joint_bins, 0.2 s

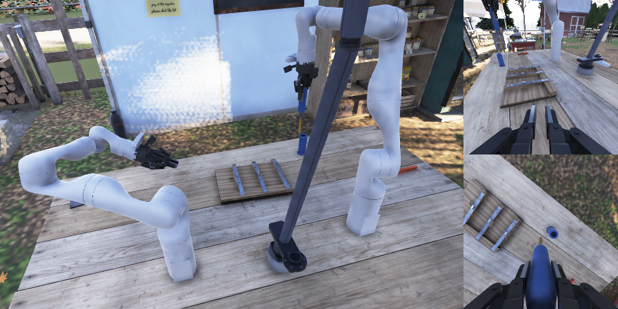R joints -15 26 -34 70 14 88 21, 533 -294 1102, -1 -1 -100, 59 -80 0, 32. L joints -60 84 -76 83 12 84 102, 449 313 921, -32 -88 -36, -94 34 0, 14. Camera -545 268 1596, 81 -17 -56, -24 -97 -5

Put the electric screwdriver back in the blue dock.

124 139 132 112 132 133 140 66 128 128 128 128 128 128 128 42
